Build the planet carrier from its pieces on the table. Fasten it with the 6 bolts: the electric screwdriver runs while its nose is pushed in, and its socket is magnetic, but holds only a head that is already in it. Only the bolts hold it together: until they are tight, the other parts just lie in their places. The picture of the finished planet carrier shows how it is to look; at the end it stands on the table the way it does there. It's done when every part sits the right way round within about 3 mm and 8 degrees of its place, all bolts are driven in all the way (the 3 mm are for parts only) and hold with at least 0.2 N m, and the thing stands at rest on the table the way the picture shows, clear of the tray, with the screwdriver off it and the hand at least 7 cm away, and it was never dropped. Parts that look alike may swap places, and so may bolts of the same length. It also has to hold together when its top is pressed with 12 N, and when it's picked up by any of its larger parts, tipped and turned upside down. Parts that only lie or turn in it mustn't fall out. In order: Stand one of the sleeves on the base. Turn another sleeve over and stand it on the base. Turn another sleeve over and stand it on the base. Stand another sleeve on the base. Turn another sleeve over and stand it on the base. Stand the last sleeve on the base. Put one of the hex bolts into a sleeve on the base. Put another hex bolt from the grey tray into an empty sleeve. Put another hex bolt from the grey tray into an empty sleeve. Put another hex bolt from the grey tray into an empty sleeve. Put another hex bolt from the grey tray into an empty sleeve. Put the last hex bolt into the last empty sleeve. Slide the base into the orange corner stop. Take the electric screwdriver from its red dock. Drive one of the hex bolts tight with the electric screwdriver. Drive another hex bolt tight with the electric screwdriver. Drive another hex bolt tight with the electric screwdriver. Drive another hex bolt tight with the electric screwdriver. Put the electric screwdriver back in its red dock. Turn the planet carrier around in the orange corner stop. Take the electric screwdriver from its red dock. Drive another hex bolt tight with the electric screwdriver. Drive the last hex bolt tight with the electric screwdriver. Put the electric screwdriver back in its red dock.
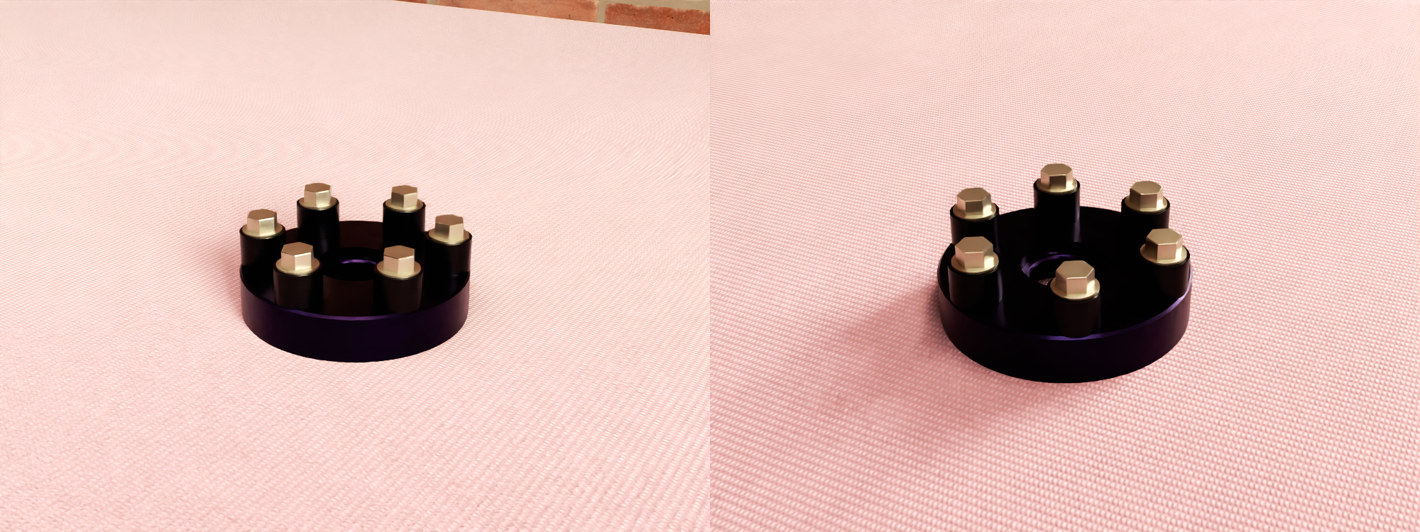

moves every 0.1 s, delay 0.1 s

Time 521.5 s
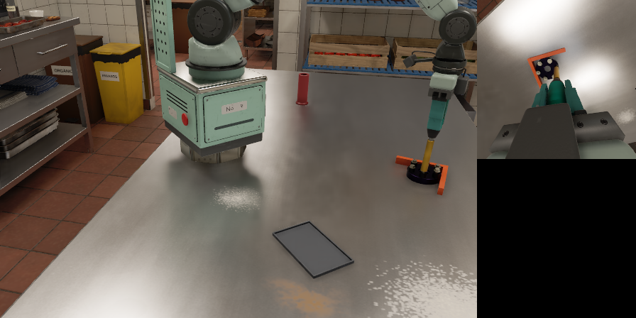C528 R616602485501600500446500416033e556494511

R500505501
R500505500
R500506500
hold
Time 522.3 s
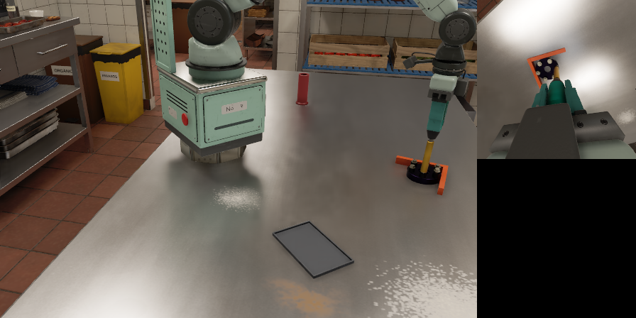C528 R616603485501600500446500416033e557495511

hold
hold
R500506500
hold
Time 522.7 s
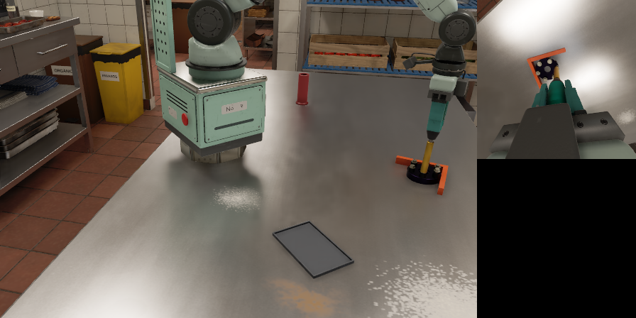C528 R616603485501600499446500416033e557495511

hold
hold
R500505501
R500506501
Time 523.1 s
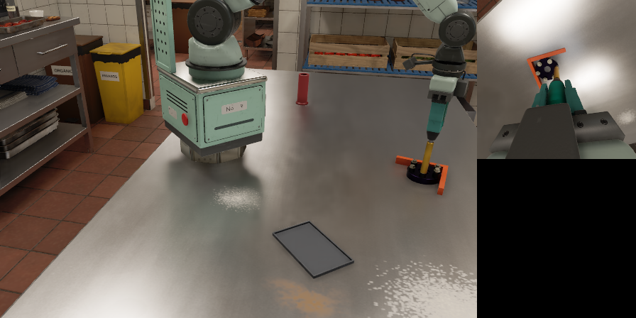C528 R616604485501600500446500416033e557495511

hold
hold
R500505500
hold
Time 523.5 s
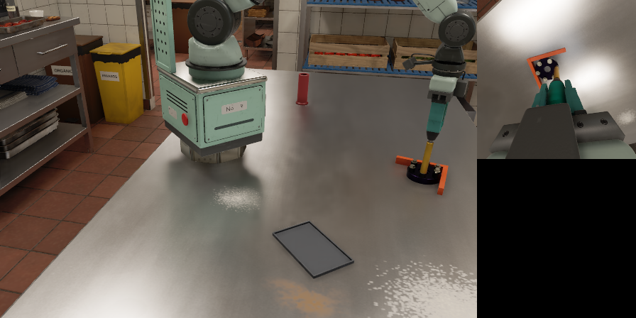C528 R616604485500600499446500416033e557495511

R500506500
hold
hold
hold
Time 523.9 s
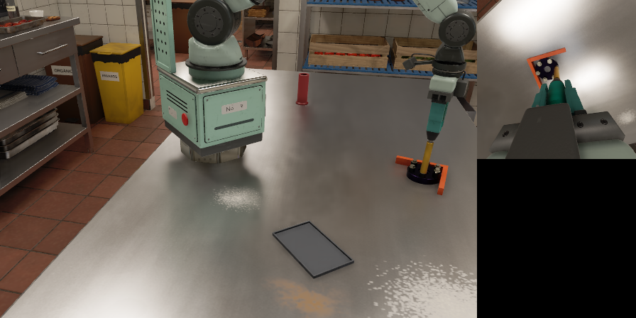C528 R616604485500600500446500416033e557495511

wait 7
Re504503506
hold
R500499501
R500484501
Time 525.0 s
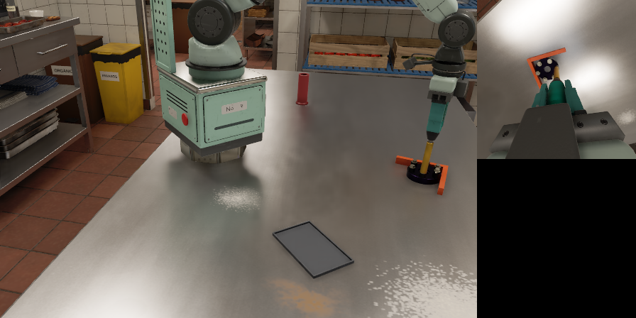C528 R616604485501600500446500416033e557495512

R500475501
R500480500
hold
hold
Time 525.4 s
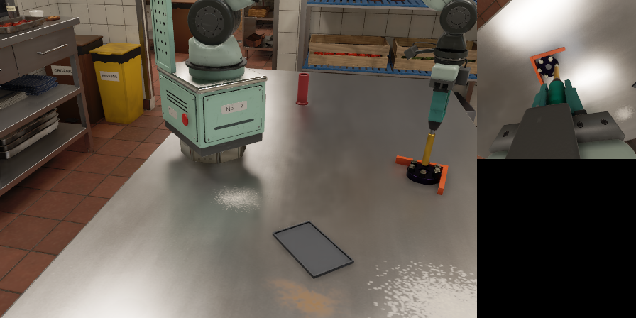C528 R616597486501600500446500416033e555491513

hold
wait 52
R502499500
R504500500
R505501500
